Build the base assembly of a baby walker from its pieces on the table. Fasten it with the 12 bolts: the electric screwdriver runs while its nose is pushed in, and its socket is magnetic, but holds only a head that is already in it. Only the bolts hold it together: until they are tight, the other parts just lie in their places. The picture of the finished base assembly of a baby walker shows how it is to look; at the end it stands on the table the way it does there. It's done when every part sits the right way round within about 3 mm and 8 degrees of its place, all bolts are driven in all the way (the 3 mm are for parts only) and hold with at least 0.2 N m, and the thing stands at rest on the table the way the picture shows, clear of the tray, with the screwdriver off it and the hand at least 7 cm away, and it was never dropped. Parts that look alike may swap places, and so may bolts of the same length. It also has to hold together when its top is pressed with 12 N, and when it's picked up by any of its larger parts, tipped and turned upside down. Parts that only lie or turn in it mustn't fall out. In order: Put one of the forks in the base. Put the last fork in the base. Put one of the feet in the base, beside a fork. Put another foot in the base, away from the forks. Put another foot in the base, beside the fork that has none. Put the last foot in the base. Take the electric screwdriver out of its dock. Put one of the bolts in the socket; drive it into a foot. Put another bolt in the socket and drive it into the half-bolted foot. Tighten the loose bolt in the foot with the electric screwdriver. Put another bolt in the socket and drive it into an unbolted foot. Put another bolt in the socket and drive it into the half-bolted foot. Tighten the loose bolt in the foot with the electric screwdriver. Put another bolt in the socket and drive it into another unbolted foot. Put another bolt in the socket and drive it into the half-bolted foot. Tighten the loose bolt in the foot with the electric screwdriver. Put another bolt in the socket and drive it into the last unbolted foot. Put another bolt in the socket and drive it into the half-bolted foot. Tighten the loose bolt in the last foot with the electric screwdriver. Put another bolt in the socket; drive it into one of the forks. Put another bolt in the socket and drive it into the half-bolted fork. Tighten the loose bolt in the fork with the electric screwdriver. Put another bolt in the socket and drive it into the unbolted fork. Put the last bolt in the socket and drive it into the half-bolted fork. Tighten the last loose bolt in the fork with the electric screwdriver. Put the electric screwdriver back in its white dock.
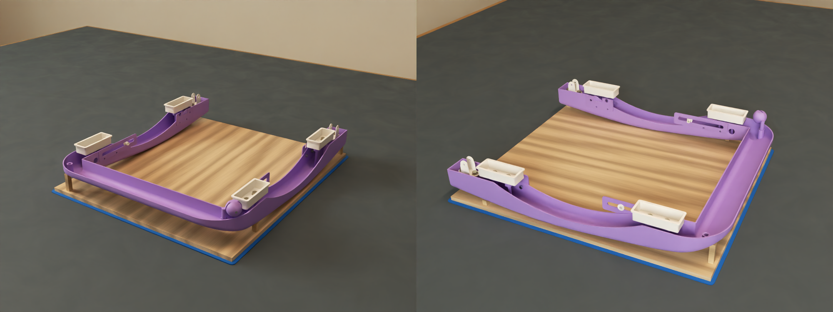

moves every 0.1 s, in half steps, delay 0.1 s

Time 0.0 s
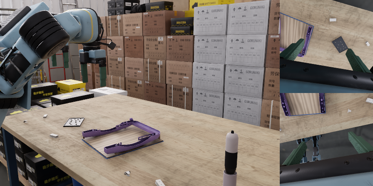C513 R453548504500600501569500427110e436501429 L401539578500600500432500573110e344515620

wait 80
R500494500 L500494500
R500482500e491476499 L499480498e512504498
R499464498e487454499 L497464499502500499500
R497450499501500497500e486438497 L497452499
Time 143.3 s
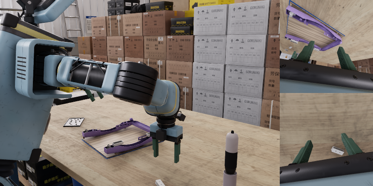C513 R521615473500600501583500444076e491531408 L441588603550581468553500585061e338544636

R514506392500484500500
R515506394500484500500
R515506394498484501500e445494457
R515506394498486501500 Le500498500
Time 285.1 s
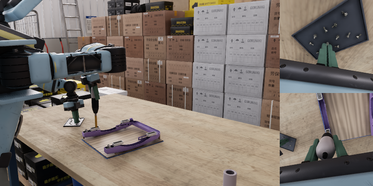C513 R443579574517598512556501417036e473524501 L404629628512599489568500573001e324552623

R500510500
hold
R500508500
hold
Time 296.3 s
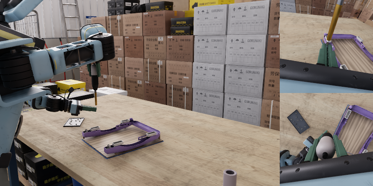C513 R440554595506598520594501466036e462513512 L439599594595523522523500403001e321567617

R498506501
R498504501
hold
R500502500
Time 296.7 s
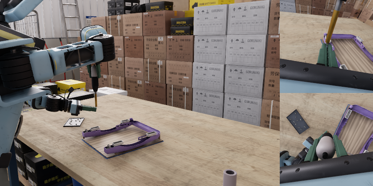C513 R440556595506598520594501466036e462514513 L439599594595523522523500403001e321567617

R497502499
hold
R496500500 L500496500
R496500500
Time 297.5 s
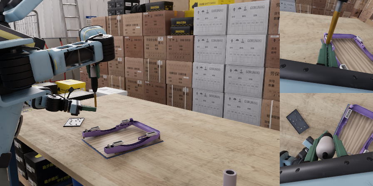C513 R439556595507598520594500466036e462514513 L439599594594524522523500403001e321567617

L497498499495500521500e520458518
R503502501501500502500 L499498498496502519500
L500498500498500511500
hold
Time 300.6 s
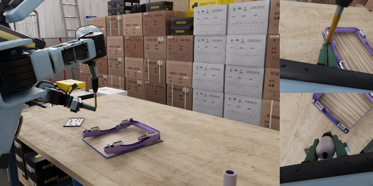C513 R441556593520598500498500400036e452512520 L439599593590539521523500403001e325559621

hold
hold
hold
hold
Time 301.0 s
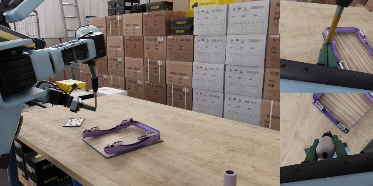C513 R441556593520598500498500400036e452512520 L439599593590539521523500403001e325559621

hold
L500500500500500500514
L500500500500500500506
hold
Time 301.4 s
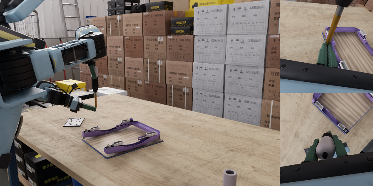C513 R441556593521598500498501400036e452512520 L439599593589539521523500403015e325559621

hold
hold
R498496501
R498494501499502503500
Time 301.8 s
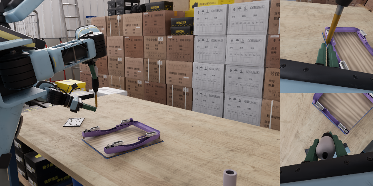C513 R441556593521598500498501400036e452512520 L439599593589539521523500403005e325559621

R497492499
R499488498500500500500
R501482497
R502478493e502482493
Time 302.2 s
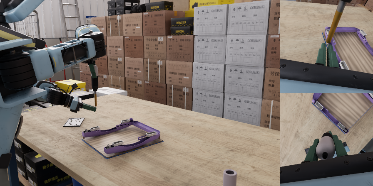C513 R441554593520598500497500400036e452511520 L439599593590539521523500403005e325559621

R501482487
R502486484
R502496489
L500500500
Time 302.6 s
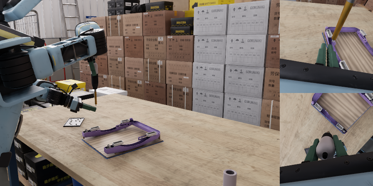C513 R442551591520598500497500400036e454509518 L439599593590539521523500403005e325558620

hold
hold
hold
hold
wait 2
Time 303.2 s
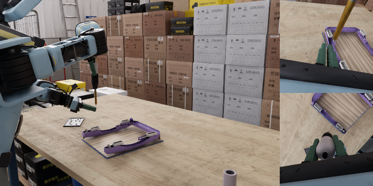C513 R442551591520598500497500400036e454509518 L439599593590539521523500403005e325558620

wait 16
R499500496500498500500 L496500501499500503504
R499512485500486500500 L481500507490496508500
R497526471500472500500 L465502515482490513500
R495538459500460500500 L462512530470484522500
R492546452500452500500 L465524543460480530500
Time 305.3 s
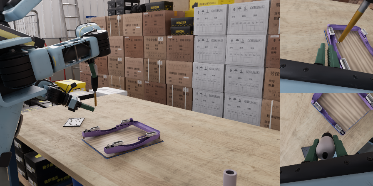C513 R441556586521598503512501401036e461512513 L434599596585548521528492404008e321554622

R491550450498450501500e549524455 L467530549455478534500
R492548452498454501500 L465532550454476537500
R493540460500462500500 L465530548457474538500
R493532471500470500500 L464526546460470537500
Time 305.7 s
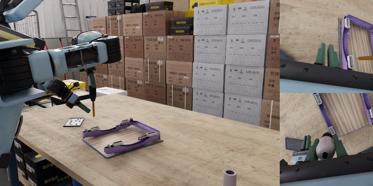C513 R440567576518598510546501411036e471517504 L426606606567573514549472417008e320545625

R495532482498482501500 L462532547461468538500
R499526492498492501500 L461532549464468540500
R499514498 L463526548468466540500
L462524547472464543500
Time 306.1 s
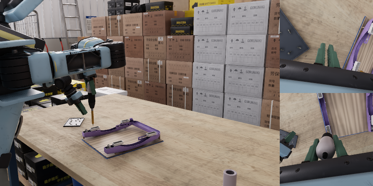C513 R439573573517598512556500417036e473521502 L418612617541591504574469441008e323540626

L462522547474464544500
L461524545476464543500
L463526542479464540500e544500492
L469526536481470535500
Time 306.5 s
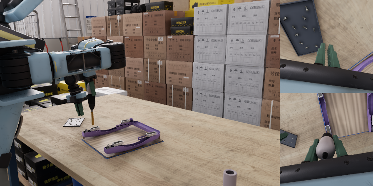C513 R439573573517598512556500417036e473521502 L409618627511599492594487469008e331540625

L479528523488480524500
R499500498 L486534509494490513500
L495518504500496504500
L500506500501498502500
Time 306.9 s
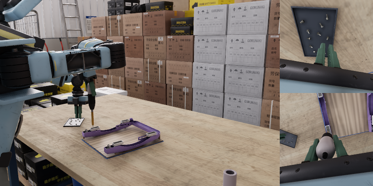C513 R439573573517598512556500417036e472520502 L405624631498599484598499483008e336543624

hold
L500500500
hold
hold
hold
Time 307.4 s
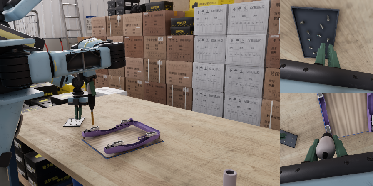C513 R439573573517598512556500417036e472520502 L405624631497599484599500483008e336543624

hold
hold
hold
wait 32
R501506497 L501508502
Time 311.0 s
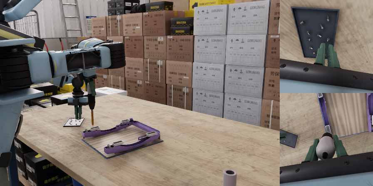C513 R439573573517598512556500417036e472520502 L405624631497599484599500483008e336543624

R502516493 L503520501
R502520493 L503522501
R503516497 L501516502
R500510500 L500510500
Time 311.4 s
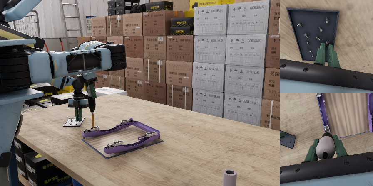C513 R440577572517598512556500417036e473523501 L406628632497599484599500483008e337545623

R500504500 L500506500
hold
R501500502
L500502500500500500492
hold
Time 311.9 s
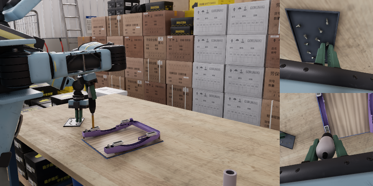C513 R440578572517598511556500417036e473523501 L406629632497599484599500483008e338546623

hold
R500500500
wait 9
R498500501
R496500500
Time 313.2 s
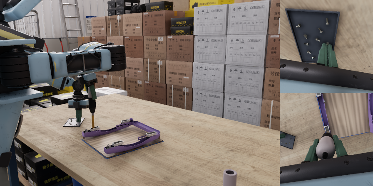C513 R440578572517598512556500417036e473523501 L406629632497599484599500483001e338546623

hold
hold
R502498499
R506498498
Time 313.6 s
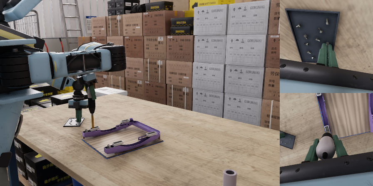C513 R439578572517598512556500417036e473523501 L406629632497599484599500483001e338546623

R503498501
R498498505
hold
R500496500
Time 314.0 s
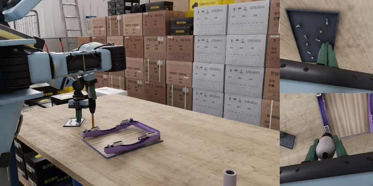C513 R439578572517598512556500417036e473523502 L406629632497599484599500483001e338546623

R501496497
hold
hold
hold
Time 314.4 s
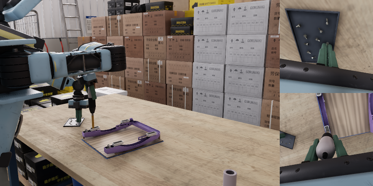C513 R439578572517598512556500417036e473523501 L406629632497599484599500483001e338546623

hold
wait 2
R500500500
R499502503
R499502503
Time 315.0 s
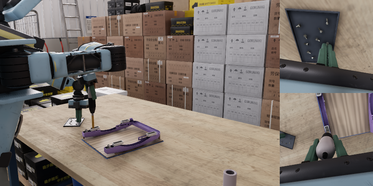C513 R439578572517598512556500417036e473523501 L406629632497599484599500483001e338546623

R498502501
R498502501
hold
R500500500
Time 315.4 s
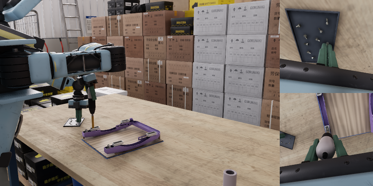C513 R439579572517598511556500417036e473524502 L406629632497599484599500483001e338546623

R503500497
R502498499
R501498504
hold
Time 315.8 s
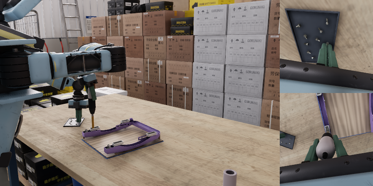C513 R439579572516598512556500417036e473524502 L406629632497599484599500483001e338546623

R498498501
R499500498
R499500498502498499500
R500500500
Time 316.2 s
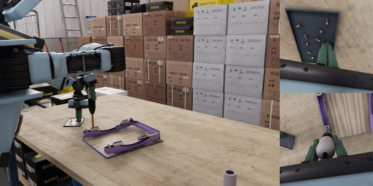C513 R439579572517598512556500417036e473524501 L406629632497599484599500483001e338546623

hold
hold
hold
hold
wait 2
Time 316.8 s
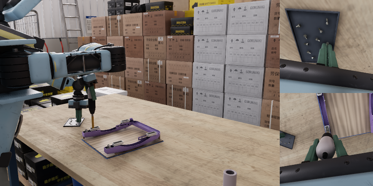C513 R439579572517598512557500418036e473524501 L406629632497599484599500483001e338546623

R500502500
hold
R500506500
R501508502
R501508502
R500508500
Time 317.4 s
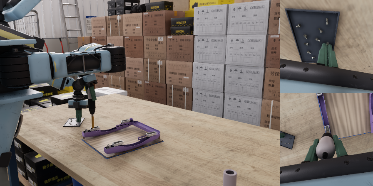C513 R439579572517598512557500418036e473524502 L406629632497599484599500483001e338546623

R500508500
hold
hold
hold
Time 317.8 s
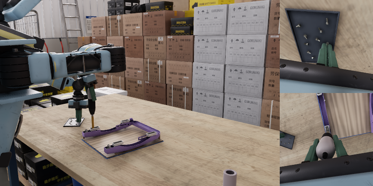C513 R439580572517598512557500418036e473524502 L406629632497599484599500483001e338546623

hold
hold
R501502502
R501496502
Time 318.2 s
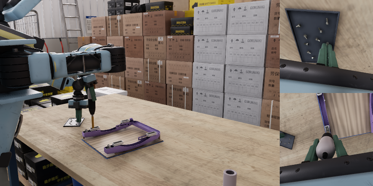C513 R439579572517598512557500418036e473524502 L406629632497599484599500483001e338546623

hold
hold
hold
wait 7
L502492499499502498500
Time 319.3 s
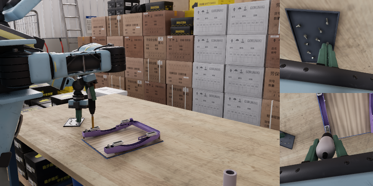C513 R439579572517598512557500418036e473524502 L406629632497599484599500483001e338546623

R500502500 L504470499502504495500
R500504500 L510458494506508489500
R500508500e502498499 L518468485510514481500
R502510499 L523480476512518476500e474484510
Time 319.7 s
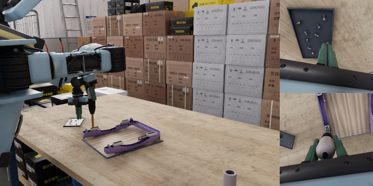C513 R439579572517598512557500418036e473524502 L408622630505599489597493476001e333543624

R502508499 L524486474513520473500
L525486475513520473500
L522490474513520473500
L523488476513520473500
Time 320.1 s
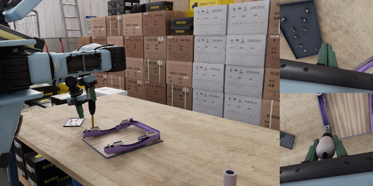C513 R439580572517598512557500418036e473524501 L413619624523597497589478461001e327541626

L522486474513520473500
L522486474513520473500
R501508502 L524486474515520473500
L524486474518518474500
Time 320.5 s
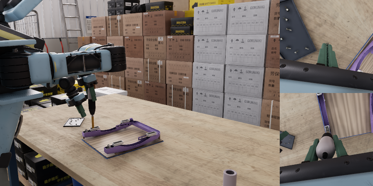C513 R439580572517598512557500418036e473524501 L418616619542591503576467445001e322542626

L523486476519518476500
L523486476519518476500
R502508499 L523486476520516475500
L524484474522516474500
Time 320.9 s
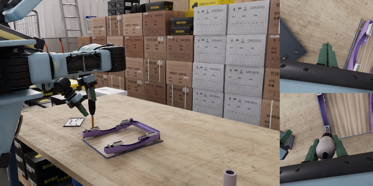C513 R439580572517598512557500418036e473524502 L423613613558581509562464430001e320545625

L524484474523516476500
L525482475523514476500
L525482475523514476500
L524482474526512477500
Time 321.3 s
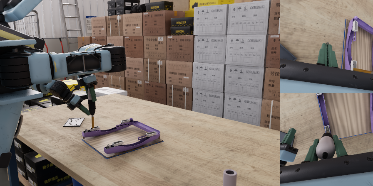C513 R439580572517598512557500418036e473524501 L429609608573567515547468418001e319550624

L522484472526512477500
L522484474527510477500
R501508502 L522482474527510477500
L521480477527510477500
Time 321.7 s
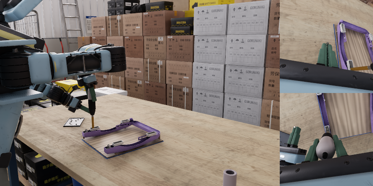C513 R439580572517598512557500418036e473524502 L434605602584550521535479409001e319558621

L519482478526510477500e506528487
R502506499 L520482473526510479500
L520482473526508479500
L517484478523508481500
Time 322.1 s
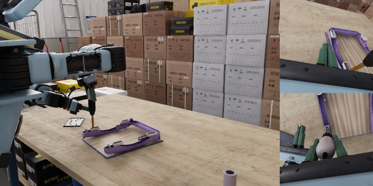C513 R439580572517598512557500418036e473524501 L438601596592532523526493404001e321564618

L513488484516506485500
R501504502 L507494491512504491500
R503498501
R502496499
